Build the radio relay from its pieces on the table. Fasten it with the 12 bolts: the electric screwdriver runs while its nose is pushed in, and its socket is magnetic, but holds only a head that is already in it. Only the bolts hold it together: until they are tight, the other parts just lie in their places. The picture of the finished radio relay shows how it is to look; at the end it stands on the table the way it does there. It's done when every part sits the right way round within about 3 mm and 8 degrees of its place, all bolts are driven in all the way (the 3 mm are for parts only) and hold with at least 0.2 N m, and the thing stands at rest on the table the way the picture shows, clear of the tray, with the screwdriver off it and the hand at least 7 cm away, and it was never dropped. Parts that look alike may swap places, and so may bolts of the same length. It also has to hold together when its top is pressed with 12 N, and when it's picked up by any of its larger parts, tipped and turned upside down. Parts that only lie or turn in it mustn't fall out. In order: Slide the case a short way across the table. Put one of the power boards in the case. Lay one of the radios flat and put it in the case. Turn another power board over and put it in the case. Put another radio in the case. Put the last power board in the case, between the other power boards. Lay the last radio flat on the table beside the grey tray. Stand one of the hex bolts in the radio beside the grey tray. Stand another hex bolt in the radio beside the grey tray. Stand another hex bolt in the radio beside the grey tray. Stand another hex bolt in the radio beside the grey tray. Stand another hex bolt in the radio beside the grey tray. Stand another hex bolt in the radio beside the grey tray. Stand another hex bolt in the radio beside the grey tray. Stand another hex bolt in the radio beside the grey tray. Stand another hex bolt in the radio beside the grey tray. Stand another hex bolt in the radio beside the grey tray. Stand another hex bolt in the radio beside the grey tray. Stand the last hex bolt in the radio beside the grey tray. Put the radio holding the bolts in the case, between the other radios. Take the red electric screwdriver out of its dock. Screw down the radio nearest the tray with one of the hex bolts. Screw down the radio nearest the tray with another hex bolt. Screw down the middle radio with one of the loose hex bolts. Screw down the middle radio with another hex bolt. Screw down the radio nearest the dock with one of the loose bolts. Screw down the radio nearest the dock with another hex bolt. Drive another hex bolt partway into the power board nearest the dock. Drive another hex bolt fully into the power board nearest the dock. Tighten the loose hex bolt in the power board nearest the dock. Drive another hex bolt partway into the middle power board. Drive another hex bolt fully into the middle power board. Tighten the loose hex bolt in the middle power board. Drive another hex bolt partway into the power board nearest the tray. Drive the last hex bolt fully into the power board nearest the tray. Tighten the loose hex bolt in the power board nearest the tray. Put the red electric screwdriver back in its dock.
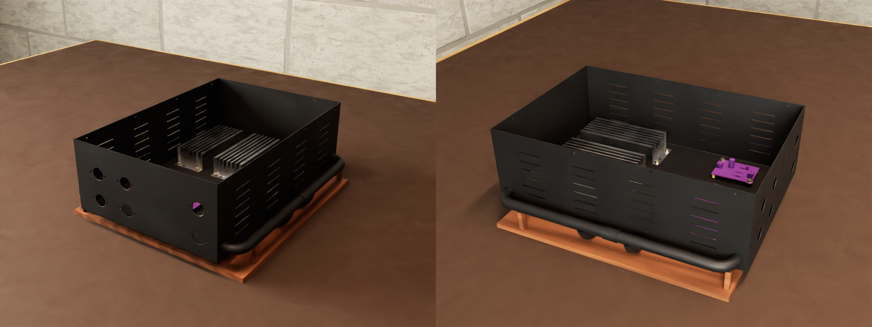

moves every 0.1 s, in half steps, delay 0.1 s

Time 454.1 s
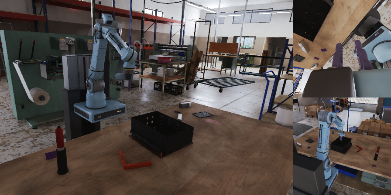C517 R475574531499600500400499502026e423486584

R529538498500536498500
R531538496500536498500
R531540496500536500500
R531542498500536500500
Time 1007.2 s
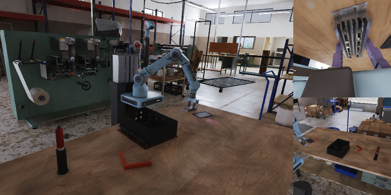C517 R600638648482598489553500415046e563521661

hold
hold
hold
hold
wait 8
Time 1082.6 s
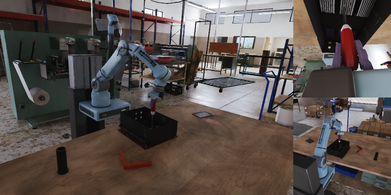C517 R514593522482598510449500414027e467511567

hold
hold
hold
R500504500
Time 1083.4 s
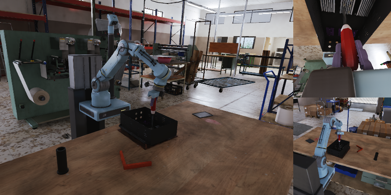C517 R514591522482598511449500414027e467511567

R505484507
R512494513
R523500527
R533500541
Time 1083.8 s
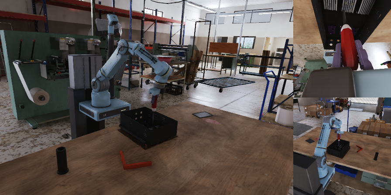C517 R516588524482598511449500414027e467510569

R537500548
R537500548
R527500536
R516500522
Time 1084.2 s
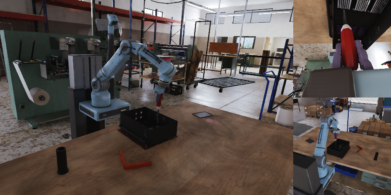C517 R524589534482598511449500414027e470510573

R506498509
hold
hold
hold
R500500500
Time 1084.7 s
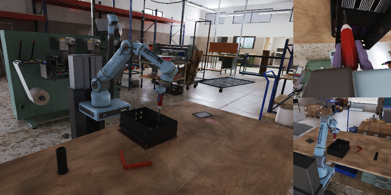C517 R525589536482598511449500414027e471510574

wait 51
R500500500
R502508500
R502520500
R502528500
R500530500
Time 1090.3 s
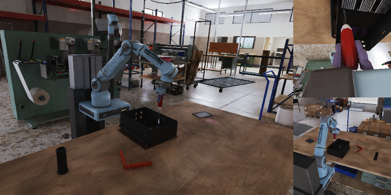C517 R525591536482598511449500414027e472511574

R500522500
R500514500
R500508500
R500506500
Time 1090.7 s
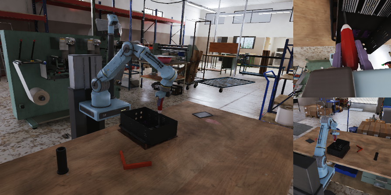C517 R525596536482598511449500414027e473512573

hold
R500502500
hold
hold
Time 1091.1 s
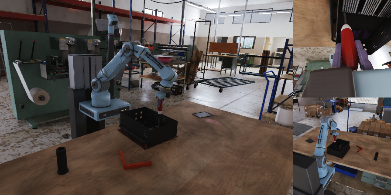C517 R525597536482598511449500414027e474513573

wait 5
R500500500
R500502500
R500504500
R500506500
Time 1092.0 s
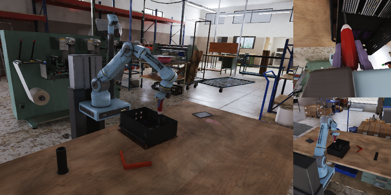C517 R525598536482598511449500414027e474513573

R502508500
R502512500
hold
R500508500
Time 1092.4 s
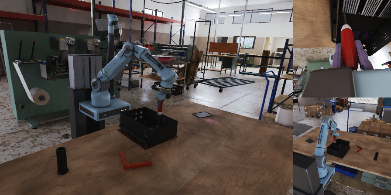C517 R526599536482598511449500414027e474514572

hold
hold
hold
R500508500
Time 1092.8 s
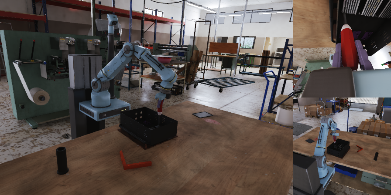C517 R525599536482598511449500414027e474514572

hold
hold
R500508500
hold
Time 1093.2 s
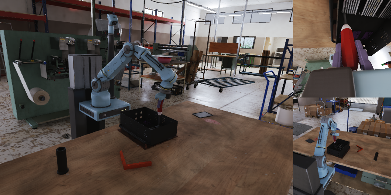C517 R525599536482598511449500414027e474514572

hold
R500508500
hold
hold
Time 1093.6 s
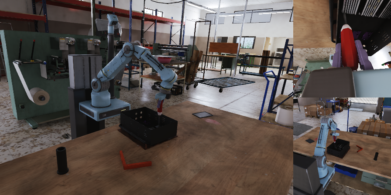C517 R525599536482598511449500414027e474514572

hold
R500508500
hold
hold
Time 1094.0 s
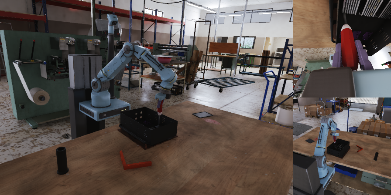C517 R525599536482598511449500414027e474514572

hold
hold
R500508500
hold
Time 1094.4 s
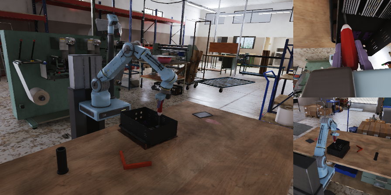C517 R525599536482598511449500414027e474514572

hold
hold
hold
R500508500
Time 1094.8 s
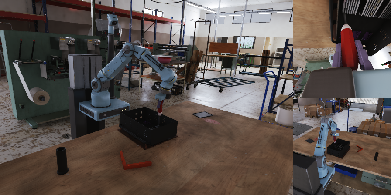C517 R525600536482598511449500414027e474514572

hold
hold
hold
hold
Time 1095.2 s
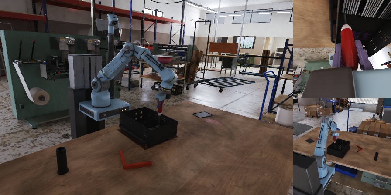C517 R525600536482598510450500413027e474514572

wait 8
R500506500
R500502500
R500500500
R500498500
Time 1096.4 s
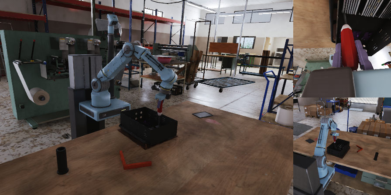C517 R525599536482598511449500414027e474514572

hold
hold
hold
hold
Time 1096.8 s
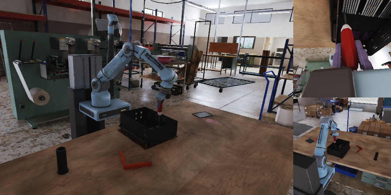C517 R525599536482598511449500414027e474513572

hold
hold
Re491500486
hold
hold
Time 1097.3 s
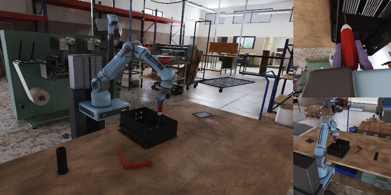C517 R525599536482598510449500414027e473513571

hold
hold
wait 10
R500496500
R500488500
